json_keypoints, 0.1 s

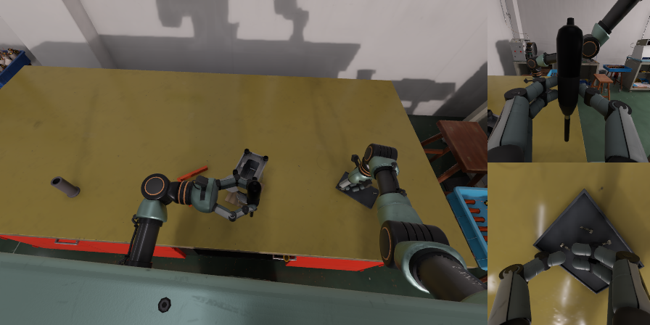R 543 -379 7, 1 0 -100, 26 -96 0, 8, tips 0 -13 129, 12 12 131, -12 12 131. L 340 9 290, 0 -100 -2, -100 0 -3, 26, tips 0 21 146, 12 -22 146, -12 -22 146. Base. Camera 123 6 799, 54 5 -84, 10 -100 0
{"right": {"points": [542.4, -378.7, 127.4, 539.3, -365.1, 7.4, 546.7, -392.1, 7.4], "thumb": [0.0, -13.0, 129.2], "index": [11.5, 12.1, 130.7], "middle": [-11.5, 12.0, 130.5]}, "left": {"points": [339.8, 128.5, 292.9, 316.7, 8.5, 289.7, 363.0, 8.5, 290.9], "thumb": [0.0, 21.3, 145.5], "index": [11.5, -22.2, 146.2], "middle": [-11.5, -21.8, 145.9]}, "base": [0.0, 0.0, 0.000]}

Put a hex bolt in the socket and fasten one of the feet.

{"right": {"points": [539.4, -379.5, 138.1, 536.5, -366.6, 18.1, 543.5, -392.2, 18.1], "thumb": [0.0, -12.6, 129.2], "index": [11.5, 11.7, 130.6], "middle": [-11.5, 11.7, 130.4]}, "left": {"points": [339.6, 128.3, 293.5, 324.0, 8.3, 290.5, 355.3, 8.3, 291.3], "thumb": [0.0, -2.1, 136.3], "index": [11.5, -3.0, 139.1], "middle": [-11.5, -2.4, 138.3]}, "base": [0.0, 0.2, 0.000]}
